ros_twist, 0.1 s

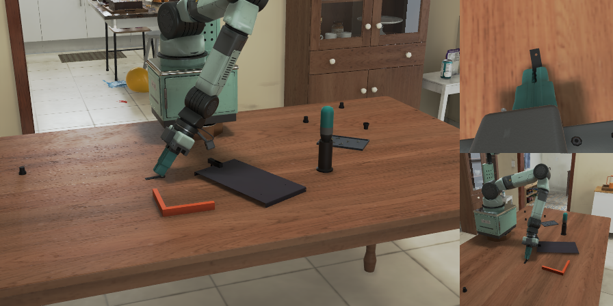R 356 -196 22, 6 -58 -81, -99 -11 0, 3. Camera 1975 -529 685, -89 30 -35, 32 95 -1

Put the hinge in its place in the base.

twist: {linear: {x: -0.001, y: -0.003, z: 0.061}, angular: {x: 0.19, y: -0.02, z: 0.00}}
gripper: {position: 0.000}
